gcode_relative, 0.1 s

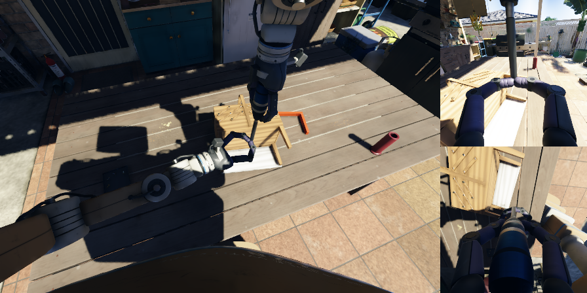R 430 -98 343, 0 0 -100, -93 -38 0, 22, tips 0 -21 145, 0 18 146. L 430 -98 223, 50 -87 0, -87 -50 0, 0, tips 0 7 130, 0 -6 131. Base. Head 0 55. Camera 90 1 677, 57 0 -82, 0 -100 0

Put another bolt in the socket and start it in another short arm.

T1 G91 G1 X-0.5 Y-0.8 Z-0.1 A0.2 B0.1 C-10.0 S7.5
